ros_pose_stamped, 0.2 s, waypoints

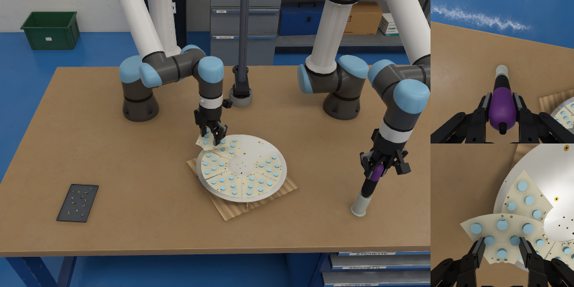R 339 -134 114, 1 -2 -100, 72 70 -1, 57. L 581 344 200, -1 0 -100, 17 -98 0, 35. Camera 1305 -138 1034, -71 2 -70, 2 100 0
right_pose: {position: {x: 0.3389, y: -0.1336, z: 0.1138}, orientation: {x: 0.389, y: 0.921, z: -0.006, w: 0.006}}
right_gripper: {position: 0.0565}
left_pose: {position: {x: 0.5809, y: 0.3444, z: 0.2005}, orientation: {x: 0.996, y: 0.088, z: -0.005, w: 0.000}}
left_gripper: {position: 0.0349}

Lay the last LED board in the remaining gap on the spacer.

right_pose: {position: {x: 0.3430, y: -0.0808, z: 0.1117}, orientation: {x: 0.353, y: 0.936, z: -0.002, w: 0.005}}
right_gripper: {position: 0.0472}
left_pose: {position: {x: 0.5808, y: 0.3446, z: 0.1995}, orientation: {x: 0.996, y: 0.088, z: -0.005, w: 0.001}}
left_gripper: {position: 0.0252}
